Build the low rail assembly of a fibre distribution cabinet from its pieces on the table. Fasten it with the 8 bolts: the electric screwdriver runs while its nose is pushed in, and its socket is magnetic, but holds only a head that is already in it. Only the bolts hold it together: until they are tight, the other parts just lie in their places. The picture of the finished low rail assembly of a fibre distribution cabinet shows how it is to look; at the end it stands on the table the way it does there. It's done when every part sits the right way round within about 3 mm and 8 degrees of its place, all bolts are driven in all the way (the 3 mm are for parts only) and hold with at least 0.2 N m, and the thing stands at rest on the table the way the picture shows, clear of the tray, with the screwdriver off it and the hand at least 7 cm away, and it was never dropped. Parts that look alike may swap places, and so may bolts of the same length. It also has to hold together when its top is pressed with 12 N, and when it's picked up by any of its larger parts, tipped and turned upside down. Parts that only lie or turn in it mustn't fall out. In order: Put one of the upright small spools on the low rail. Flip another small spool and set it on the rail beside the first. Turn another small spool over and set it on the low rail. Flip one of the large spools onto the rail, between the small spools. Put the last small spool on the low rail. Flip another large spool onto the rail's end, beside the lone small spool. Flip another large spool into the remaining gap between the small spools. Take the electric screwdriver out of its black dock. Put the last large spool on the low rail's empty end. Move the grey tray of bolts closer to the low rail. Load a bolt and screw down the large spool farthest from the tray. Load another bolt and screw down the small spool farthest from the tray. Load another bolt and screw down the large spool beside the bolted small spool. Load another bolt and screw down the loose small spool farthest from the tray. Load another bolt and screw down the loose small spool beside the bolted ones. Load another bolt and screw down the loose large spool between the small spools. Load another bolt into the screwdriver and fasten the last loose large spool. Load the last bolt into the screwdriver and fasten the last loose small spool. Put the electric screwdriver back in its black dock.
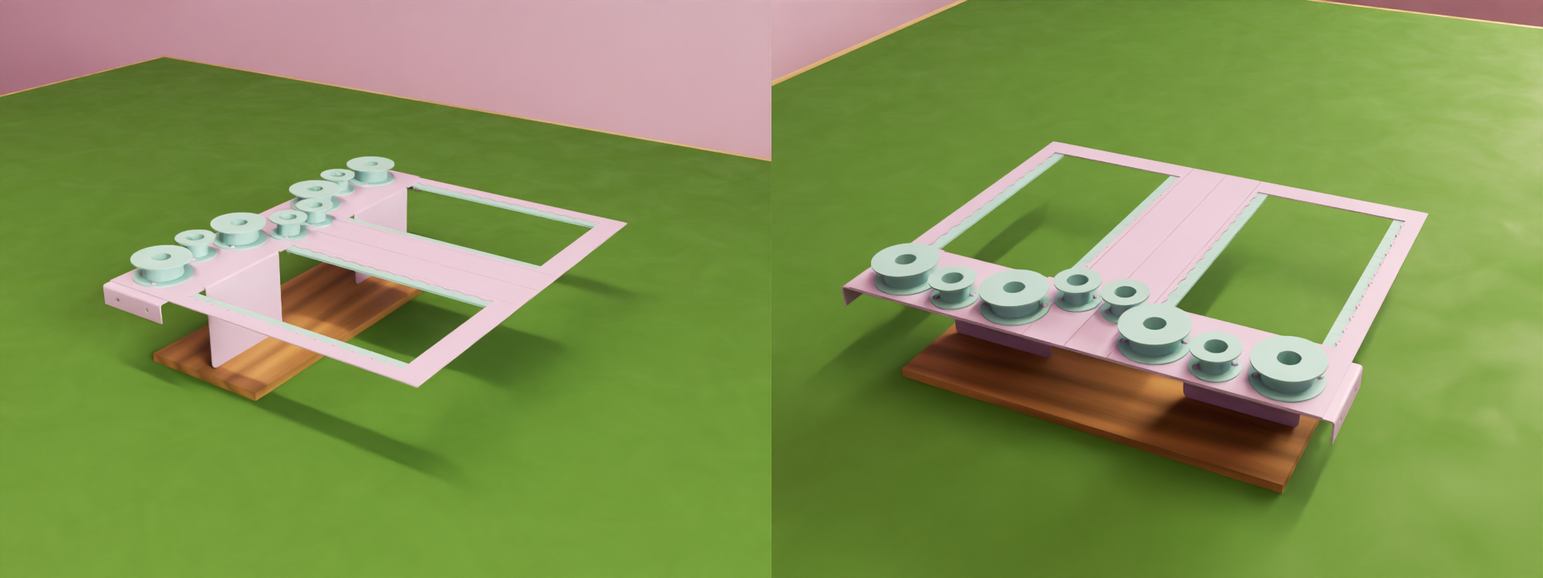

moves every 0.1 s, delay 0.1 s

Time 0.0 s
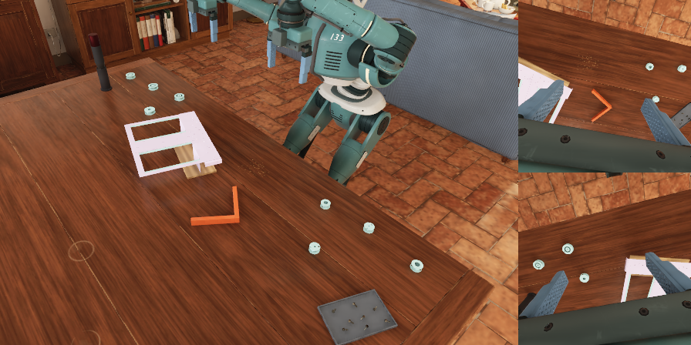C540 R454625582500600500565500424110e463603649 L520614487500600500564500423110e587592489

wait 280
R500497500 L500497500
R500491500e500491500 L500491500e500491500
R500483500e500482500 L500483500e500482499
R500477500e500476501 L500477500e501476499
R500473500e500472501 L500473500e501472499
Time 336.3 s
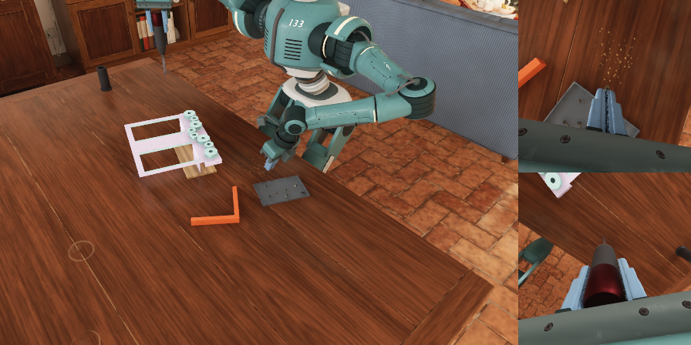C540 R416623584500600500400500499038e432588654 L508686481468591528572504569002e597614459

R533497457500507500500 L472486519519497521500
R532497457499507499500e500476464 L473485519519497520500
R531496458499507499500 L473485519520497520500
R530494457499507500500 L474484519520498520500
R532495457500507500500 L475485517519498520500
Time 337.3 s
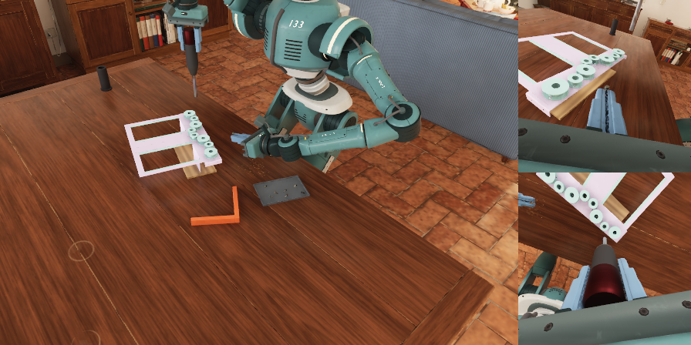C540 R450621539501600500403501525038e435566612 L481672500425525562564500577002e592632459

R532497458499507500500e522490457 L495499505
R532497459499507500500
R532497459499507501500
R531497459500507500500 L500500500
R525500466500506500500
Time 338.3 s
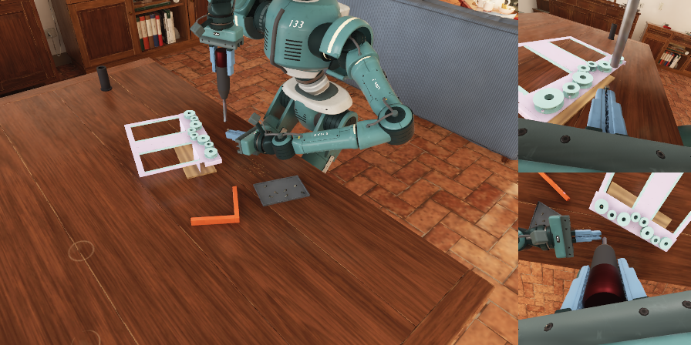C540 R475622505501600500410501544038e453564577 L478672503425523562564500577002e589633459

hold
hold
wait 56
R501500499
R503502497
R504505496
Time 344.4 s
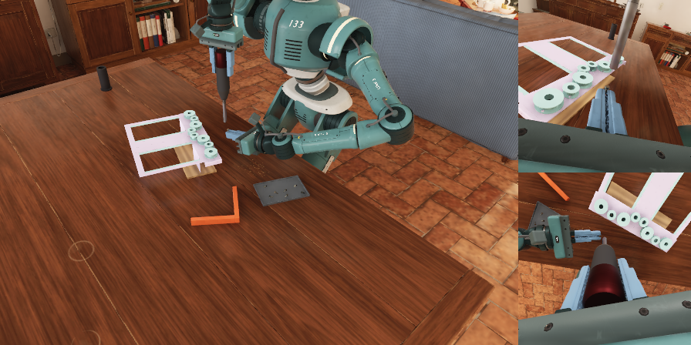C540 R475623505501600500410501544038e453565577 L478672503425523562564500577002e589633459

R505507496
R504507496
R502506497
R501505499
R500504500500499500500
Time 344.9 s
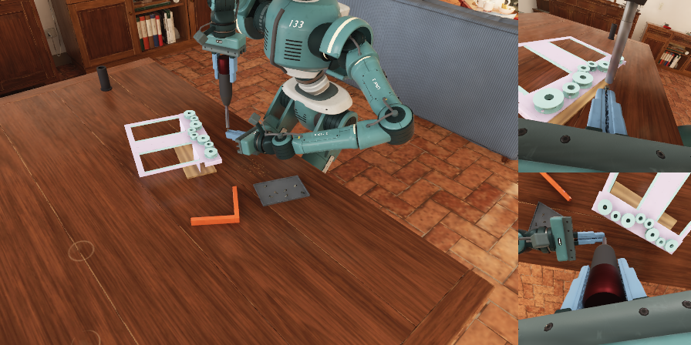C540 R477626503501600500410501544038e454566574 L478672503425523562564500577002e589633459

R500502500500490500500
R500500500500479500500
R501499500500471500500e496505498
R501499500500467500500
R500499500500464500500
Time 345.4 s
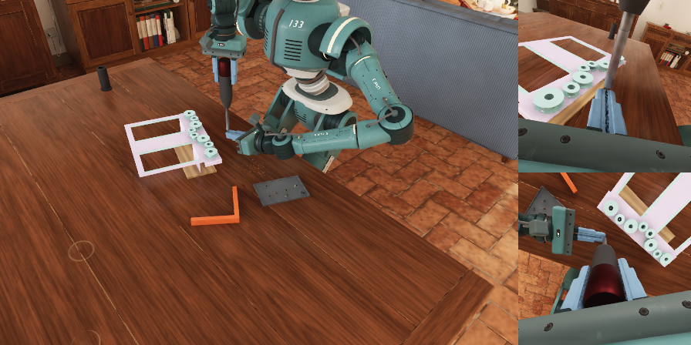C540 R477628503501600500402501519038e452568573 L478672503425523562564500577002e589633459

R500499500500464500500
R500499499500464500500
R501499499500464500500
R500499499500464500500e496506499
R500499500499464500500
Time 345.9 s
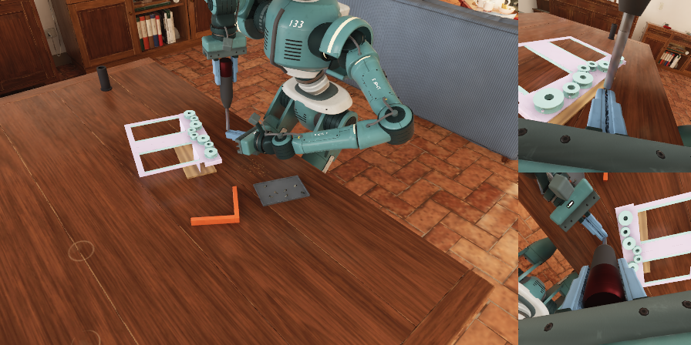C540 R478628502501600501411501455038e449573572 L478672503425523562564500577002e589633459

R500499500499463500500
R500500500499463500500
R501500499500464500500
R501500499500465500500
R501499499499471499500
